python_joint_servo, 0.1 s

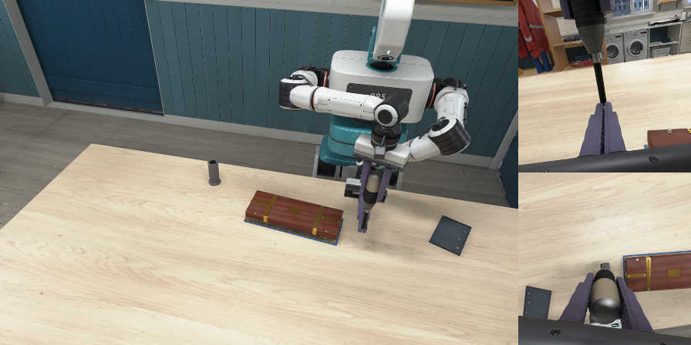R joints 107 5 -88 65 -75 101 81, 501 1 245, -1 1 -100, -33 -94 0, 37. L joints 96 -7 -134 116 -161 105 143, 488 2 96, 97 -1 -24, -1 -100 0, 2. Torso joints 285. Base. Camera 1331 -130 938, -76 -17 -62, -22 97 0
right.servo_j([1.875, 0.094, -1.533, 1.142, -1.313, 1.757, 1.420])
right.gripper.move(0.037)
left.servo_j([1.671, -0.125, -2.343, 2.025, -2.808, 1.841, 2.488])
left.gripper.move(0.002)
torso.move(0.285)
base.move(0.000, 0.000, 0.000)

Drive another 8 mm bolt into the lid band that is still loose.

right.servo_j([1.876, 0.095, -1.531, 1.145, -1.314, 1.758, 1.409])
right.gripper.move(0.000)
left.servo_j([1.670, -0.125, -2.344, 2.026, -2.808, 1.842, 2.489])
left.gripper.move(0.000)
